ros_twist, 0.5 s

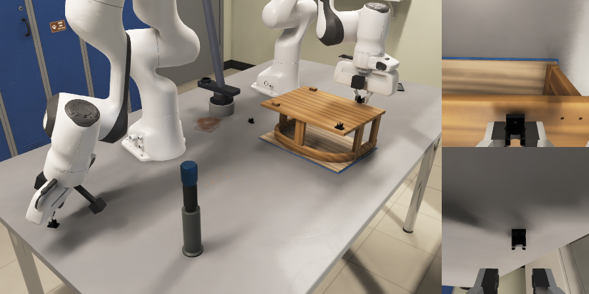R 153 -781 54, -36 -21 -91, 50 -87 0, 28. L 503 103 155, 0 0 -100, 100 -9 0, 14. Camera 939 -1093 620, -58 67 -47, 76 65 0

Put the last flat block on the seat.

right_twist: {linear: {x: 0.000, y: 0.000, z: 0.000}, angular: {x: 0.00, y: 0.00, z: 0.00}}
right_gripper: {position: 0.028}
left_twist: {linear: {x: 0.038, y: -0.007, z: 0.037}, angular: {x: 0.00, y: 0.00, z: 1.12}}
left_gripper: {position: 0.000}
